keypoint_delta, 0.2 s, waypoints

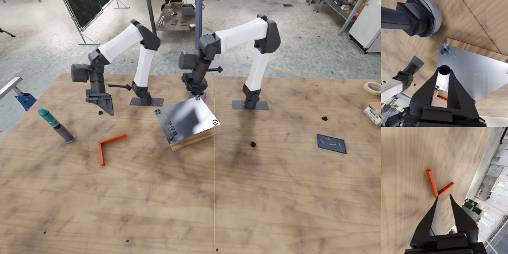R -389 590 563, 6 70 -72, 38 -68 -63, 24. L 15 568 677, -34 94 10, 40 24 -89, 26. Camera 719, -3 78 62, 100 4 0

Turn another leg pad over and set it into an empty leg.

R479499507486514524485522516 L492498509513503498523511494
